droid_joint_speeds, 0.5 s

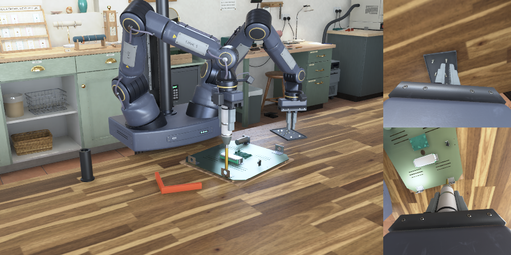R joints -12 39 20 90 -33 67 -46, 473 -43 189, 0 0 -100, 100 3 0, 35. L joints -15 52 -82 120 62 48 59, 297 425 52, 2 -3 -100, -40 -92 2, 9. Torso joints 481. Base. Camera 1546 -836 614, -81 50 -31, 53 85 -2

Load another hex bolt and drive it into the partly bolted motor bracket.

[0.00, 0.00, 0.00, 0.00, 0.00, 0.00, 0.00, 1.00, 0.10, 0.07, 0.13, 0.00, 0.12, -0.12, -0.04, 0.91, 0.000, 0.000, 0.000, 0.000]
